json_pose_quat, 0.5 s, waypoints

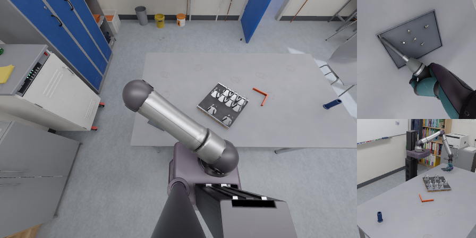R 437 213 23, 13 -79 -60, 18 62 -77, 0, tips 35 64 103, 20 37 69, 5 35 69, -9 31 64, -21 30 62. Base. Camera 3 157 848, 41 0 -91, 1 -100 0
{"arm": {"position": [0.437, 0.213, 0.023], "rotation": [0.098, 0.053, 0.893, -0.435], "gripper": 0.000, "thumb": [0.035, 0.064, 0.103], "index": [0.020, 0.037, 0.069], "middle": [0.005, 0.035, 0.069], "ring": [-0.009, 0.031, 0.064], "little": [-0.021, 0.030, 0.062]}, "base": [0.000, 0.000, 0.000]}

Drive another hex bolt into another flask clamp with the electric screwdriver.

{"arm": {"position": [0.441, 0.216, 0.023], "rotation": [0.112, 0.042, 0.909, -0.399], "thumb": [0.034, 0.066, 0.101], "index": [0.021, 0.044, 0.057], "middle": [0.005, 0.044, 0.061], "ring": [-0.010, 0.041, 0.054], "little": [-0.021, 0.039, 0.048]}}
